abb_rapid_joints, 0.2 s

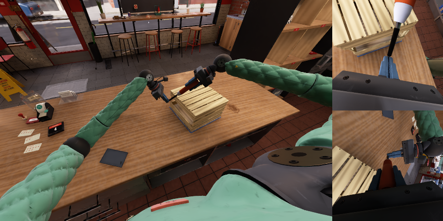R joints 34 82 -37 122 -71 53 -128, 644 -380 1102, 29 65 -70, 30 64 71, 30. L joints 53 6 -58 90 76 -87 134, 700 -260 984, -25 -52 -82, -91 42 0, 2. Torso joints 763. Base. Head -21 46. Camera 138 -37 1523, 64 -25 -73, -36 -93 0
T_ROB_R: MoveAbsJ [33.9,82.0,-36.6,121.7,-71.2,53.1,-127.6], vmax, fine, tool0;
T_ROB_R: g_MoveTo 30.4;
T_ROB_L: MoveAbsJ [52.9,6.3,-57.9,89.7,75.7,-87.1,133.8], vmax, fine, tool0;
T_ROB_L: g_MoveTo 1.5;
Set_torso [763.0];
Set_base [0.0,0.0,0.0];
Set_head [-21.2,45.9];

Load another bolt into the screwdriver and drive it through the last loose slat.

T_ROB_R: MoveAbsJ [33.8,81.7,-36.8,121.8,-71.7,52.8,-127.4], vmax, fine, tool0;
T_ROB_R: g_MoveTo 21.4;
T_ROB_L: MoveAbsJ [52.7,6.2,-57.7,90.0,76.0,-86.9,133.8], vmax, fine, tool0;
T_ROB_L: g_MoveTo 0.0;
